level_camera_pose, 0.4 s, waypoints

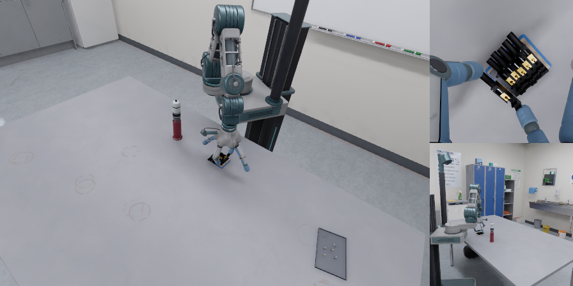R 97 733 724, 0 100 0, 64 0 77, 66, tips 0 -43 157, 114 0 146, 0 42 158, -114 0 146. Base. Camera 785, 5 67 74, 100 -7 0
R524683431500600500564500577066t500500500i500500500m500500500r500500500 B500500500

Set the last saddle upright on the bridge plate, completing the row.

R524684431500600500564499577051t500502500m500497499r501500500
